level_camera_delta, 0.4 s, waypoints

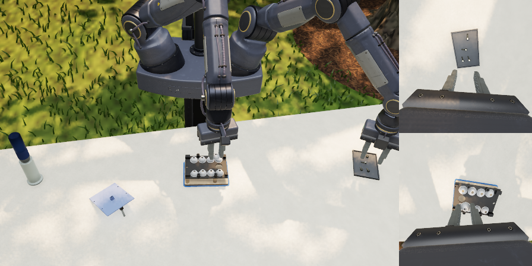R 54 830 768, -1 100 1, -96 0 -26, 21. L 534 833 761, 0 100 0, 90 0 -44, 40. Base. Camera 920, 0 69 72, 100 0 0

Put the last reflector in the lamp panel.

R510521498500500499496 L500500500 B500500500
